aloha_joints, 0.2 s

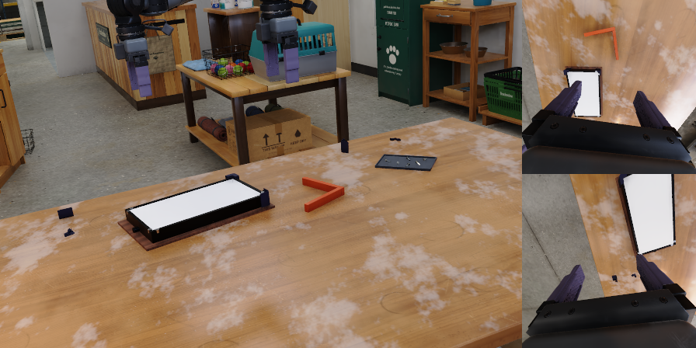R joints 27 -13 -24 61 -2 -90 29, 534 11 292, -1 0 -100, 0 100 0, 94. L joints -27 1 3 128 12 -102 -14, 271 284 324, 0 0 -100, 0 100 0, 94. Torso joints 725. Base. Camera 800 1498 583, -33 -88 -35, -92 38 -10
[-0.475, 0.018, 0.056, 2.242, 0.211, -1.772, -0.248, 1.00, 0.472, -0.231, -0.421, 1.056, -0.029, -1.578, 0.506, 1.00, 0.725, 0.000, 0.000, 0.000]

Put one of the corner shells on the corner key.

[-0.499, 0.006, 0.049, 2.244, 0.213, -1.747, -0.250, 0.57, 0.449, -0.221, -0.427, 1.091, -0.029, -1.588, 0.507, 1.00, 0.725, 0.000, 0.000, 0.000]
